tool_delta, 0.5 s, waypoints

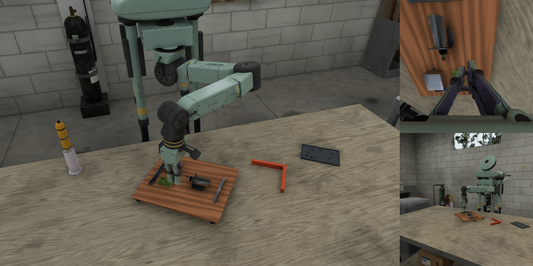R -91 688 711, -4 100 2, -39 0 -92, 6. Base. Camera 779, -1 58 81, 100 1 0

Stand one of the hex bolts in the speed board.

R479491532500489501494 B500500500
